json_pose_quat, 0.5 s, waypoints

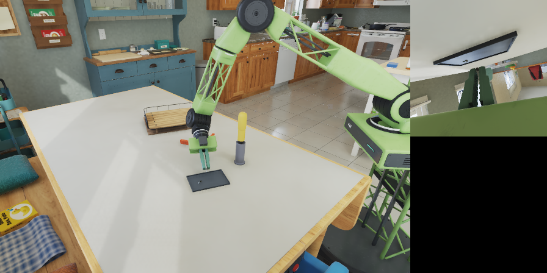R 813 257 38, -24 82 -52, -96 -26 3, 6. Base. Camera 725 1042 600, 10 -88 -47, -99 -12 -1
{"arm": {"position": [0.813, 0.257, 0.038], "rotation": [0.287, -0.689, 0.534, 0.397], "gripper": 0.006}, "base": [0.000, 0.000, 0.000]}

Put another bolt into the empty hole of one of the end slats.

{"arm": {"position": [0.832, 0.169, 0.095], "rotation": [0.153, -0.671, 0.605, 0.400], "gripper": 0.004}}
